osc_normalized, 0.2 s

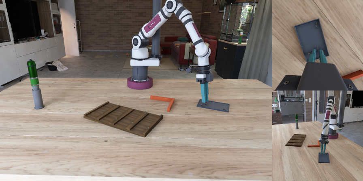R 308 337 31, 13 12 -98, 69 -72 0, 12. Camera 1231 17 410, -94 -3 -34, -3 100 0

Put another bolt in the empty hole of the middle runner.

[0.000, 0.000, 0.000, -0.001, 0.000, -0.007, 0.70]
